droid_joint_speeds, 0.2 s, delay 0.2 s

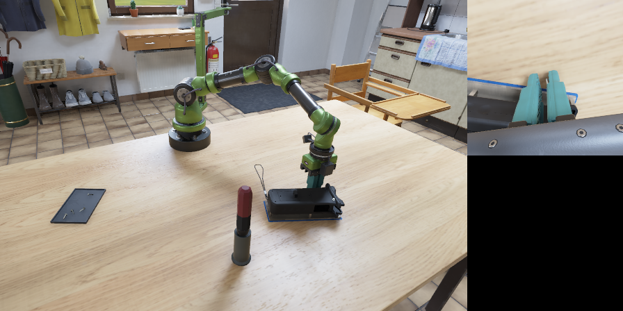R joints -7 67 -59 68 31 86 -26, 505 -203 28, 1 0 -100, 75 66 1, 12. Camera 453 -982 584, -22 83 -52, 96 28 3

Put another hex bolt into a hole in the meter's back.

[0.01, 0.04, 0.03, 0.00, 0.04, -0.05, 0.01, 0.87]
